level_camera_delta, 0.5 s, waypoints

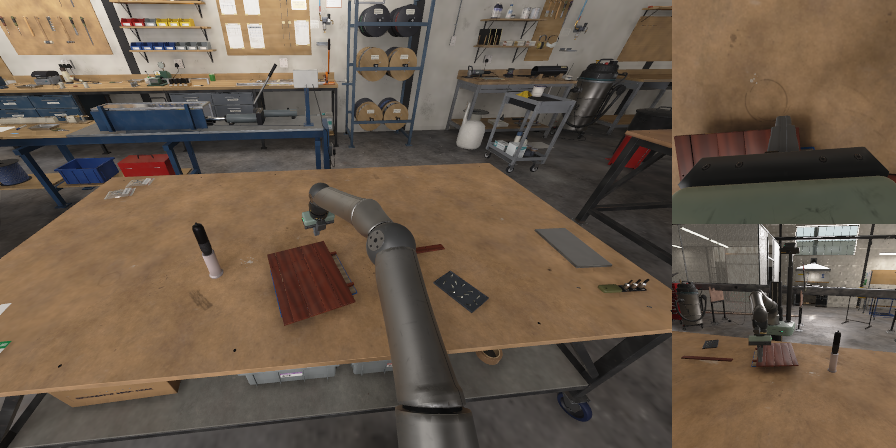R -77 618 780, -12 94 32, 93 0 36, 0. Base. Camera 1457, 0 60 80, 100 0 0

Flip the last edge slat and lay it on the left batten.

R501489499500500500501
